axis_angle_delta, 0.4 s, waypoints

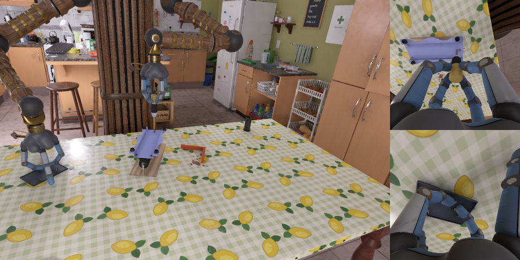R 530 -455 769, 0 1 -100, -25 97 1, 13, tips 0 -16 163, 144 0 160, 0 16 163, -146 0 157. L 460 45 1024, 5 -1 -100, -95 -30 -4, 24, tips 0 26 177, 22 -2 178, 0 -17 177, -20 -1 178. Base. Camera 1577 -231 1394, -83 37 -42, 38 92 6

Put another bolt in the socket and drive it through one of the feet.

right position: 0.0 0.0 -0.6; rotation: 0.45 -0.41 -0.79 0.2; gripper: 1.2; thumb: 0.0 0.0 0.0; index: 0.2 0.0 -0.2; middle: 0.0 0.0 0.0; ring: 0.0 0.0 0.0
left position: -0.2 0.1 -0.4; rotation: 0.55 0.77 -0.32 0.2; gripper: 0.9; thumb: -0.2 -3.4 -2.2; index: -3.7 1.0 -2.7; middle: 0.0 3.0 -2.1; ring: 3.8 0.6 -2.7
base: 0.0 0.0 0.0
